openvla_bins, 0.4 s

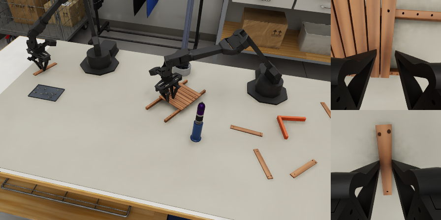R -674 -229 1474, -4 72 69, -82 -41 39, 20. L 22 -57 1297, 4 77 64, -67 50 -55, 34. Camera 887, 4 -73 -69

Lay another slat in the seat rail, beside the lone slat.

140 114 109 125 131 124 58 129 115 116 142 140 139 129
